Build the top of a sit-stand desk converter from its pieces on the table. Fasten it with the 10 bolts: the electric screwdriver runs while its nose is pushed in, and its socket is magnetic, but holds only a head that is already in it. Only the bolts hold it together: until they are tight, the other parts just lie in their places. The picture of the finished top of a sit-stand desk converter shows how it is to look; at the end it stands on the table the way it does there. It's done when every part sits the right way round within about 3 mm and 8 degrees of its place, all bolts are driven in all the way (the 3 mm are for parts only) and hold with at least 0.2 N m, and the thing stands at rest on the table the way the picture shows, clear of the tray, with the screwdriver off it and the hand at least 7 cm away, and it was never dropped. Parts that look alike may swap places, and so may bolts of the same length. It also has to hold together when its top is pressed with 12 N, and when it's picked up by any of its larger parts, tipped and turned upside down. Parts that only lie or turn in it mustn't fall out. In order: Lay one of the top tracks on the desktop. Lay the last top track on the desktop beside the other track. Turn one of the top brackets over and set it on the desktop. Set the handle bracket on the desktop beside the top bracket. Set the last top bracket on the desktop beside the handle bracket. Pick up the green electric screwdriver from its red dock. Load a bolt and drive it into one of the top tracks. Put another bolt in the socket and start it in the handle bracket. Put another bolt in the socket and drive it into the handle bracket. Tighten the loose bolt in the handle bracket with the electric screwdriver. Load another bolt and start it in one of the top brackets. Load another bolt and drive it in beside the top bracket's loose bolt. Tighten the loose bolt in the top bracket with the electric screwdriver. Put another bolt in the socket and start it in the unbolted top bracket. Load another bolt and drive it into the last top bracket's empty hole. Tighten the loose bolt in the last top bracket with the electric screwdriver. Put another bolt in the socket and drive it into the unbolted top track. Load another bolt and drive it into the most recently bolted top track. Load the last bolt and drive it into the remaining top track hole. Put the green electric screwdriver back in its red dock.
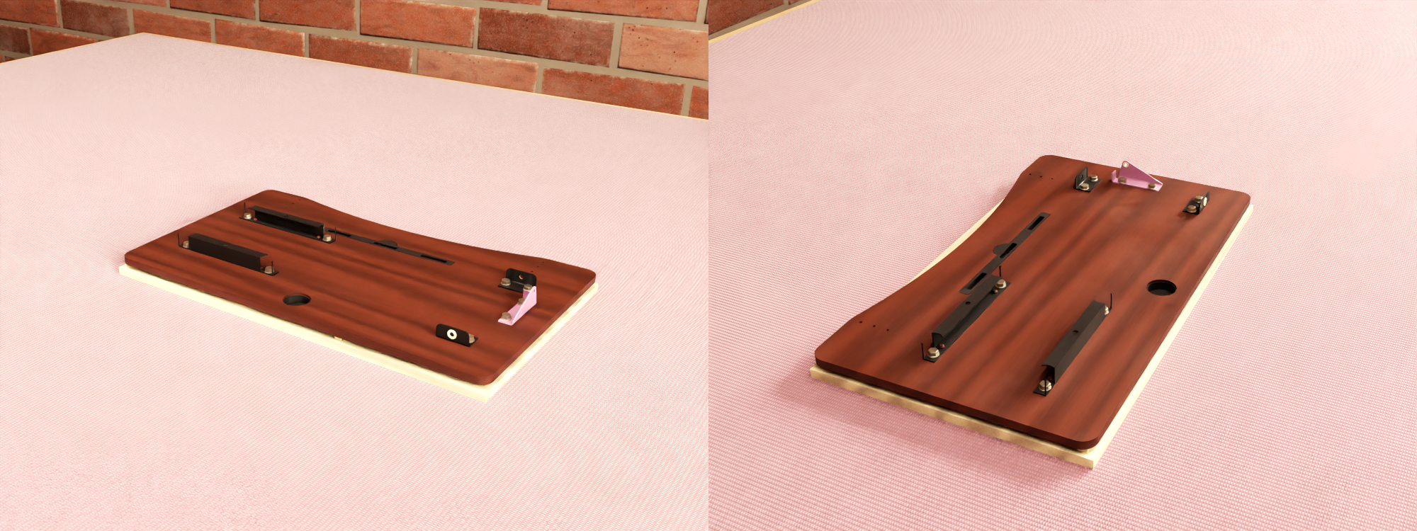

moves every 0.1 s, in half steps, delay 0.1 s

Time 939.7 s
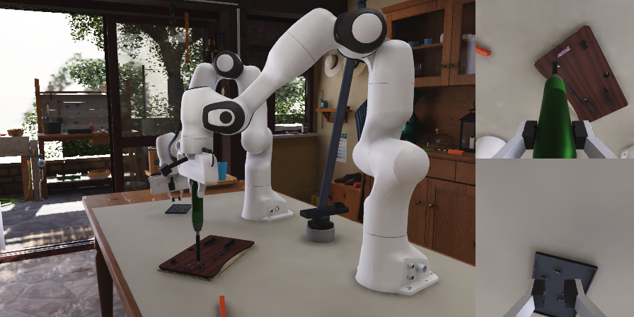C508 R430606690514599494401514493018e489462684 L470564531497600499451500587033e577459519

R488526594509520518500
R490534576507516514500
R494544545504508509500
R495540515503502505500
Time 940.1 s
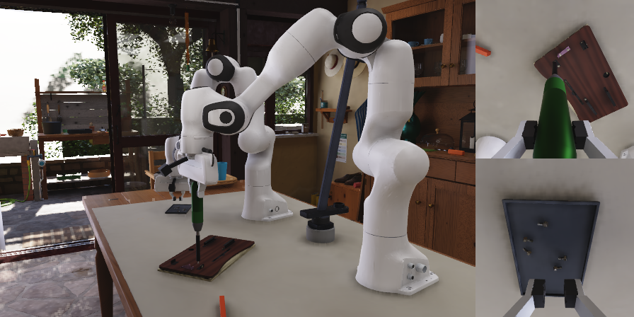C508 R428612711501600499400501509018e481467694 L470564531497600499451500587033e577459519

R498524501
hold
hold
R500502500
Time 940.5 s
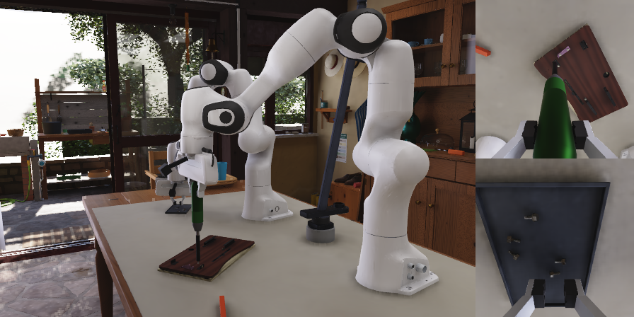C508 R428617712499600500400499509018e478469695 L470564531497600499451500587033e577459519

hold
R500500500
hold
hold
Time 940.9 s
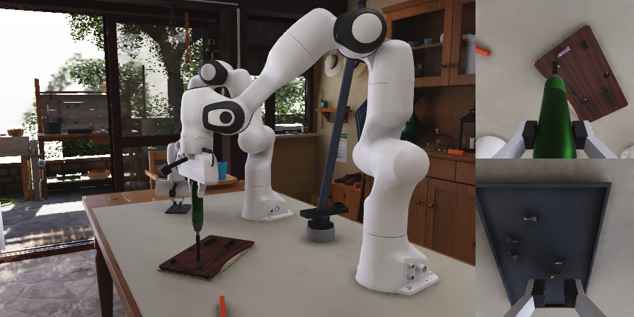C508 R428617712499600500400499509018e478469695 L470564531497600499451500587033e577459519

hold
hold
hold
hold
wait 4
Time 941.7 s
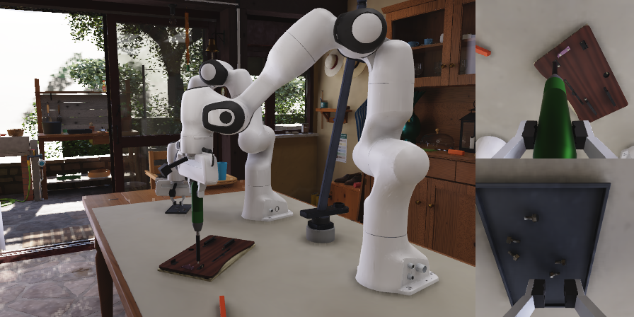C508 R428617712499600500400499509018e478469695 L470564531497600499451500587033e577459519

hold
hold
hold
hold
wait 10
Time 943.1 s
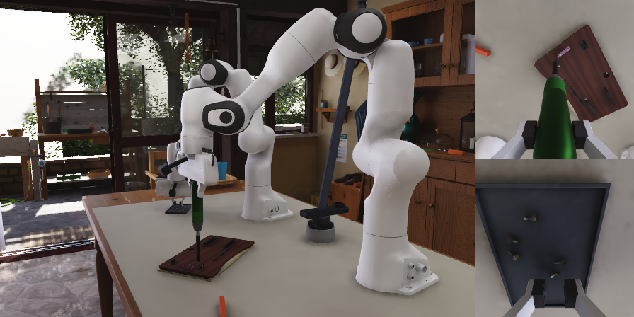C508 R428617712499600500400499509018e478469695 L470564531497600499451500587033e577459519

hold
hold
hold
hold
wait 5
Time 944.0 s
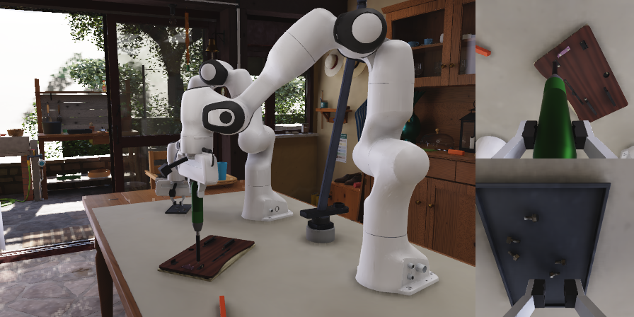C508 R428617712499600500400499509018e478469695 L470564531497600499451500587033e577459519

hold
hold
hold
hold
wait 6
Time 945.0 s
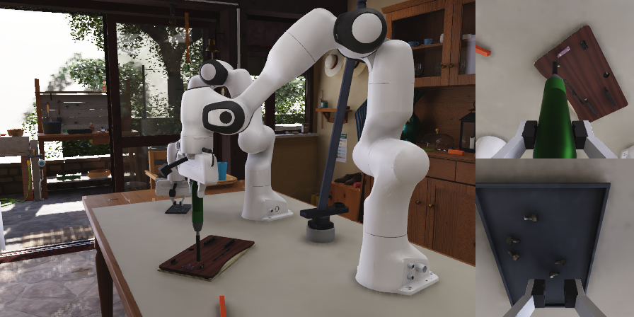C508 R428617712499600500400499509018e478469695 L470564531497600499451500587033e577459519

hold
hold
hold
hold
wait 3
